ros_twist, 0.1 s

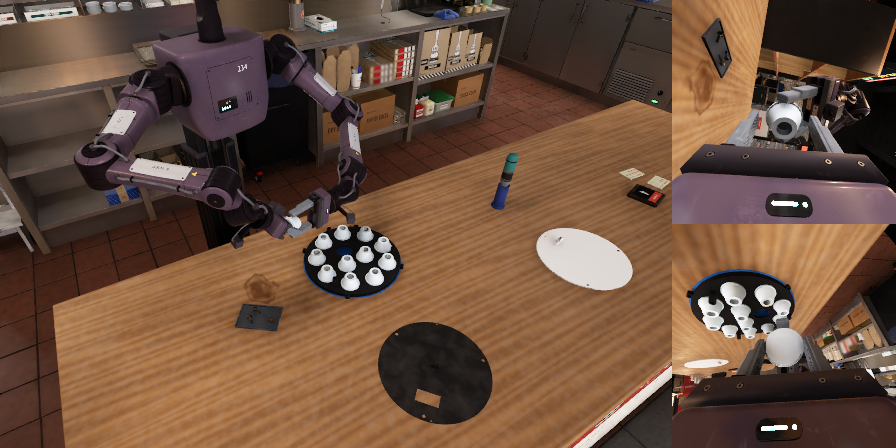R 503 -122 187, -9 71 -70, -99 0 13, 54. L 503 -105 185, 0 -100 0, 13 0 99, 72. Base. Camera 1216 -661 928, -54 55 -64, 71 70 0

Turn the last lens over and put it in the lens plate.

right_twist: {linear: {x: 0.000, y: 0.000, z: 0.000}, angular: {x: 0.00, y: 0.00, z: 0.00}}
right_gripper: {position: 0.046}
left_twist: {linear: {x: -0.002, y: -0.010, z: -0.002}, angular: {x: 0.00, y: 0.00, z: 0.00}}
left_gripper: {position: 0.072}
cmd_vel: {linear: {x: 0.000, y: 0.000}, angular: {z: 0.00}}
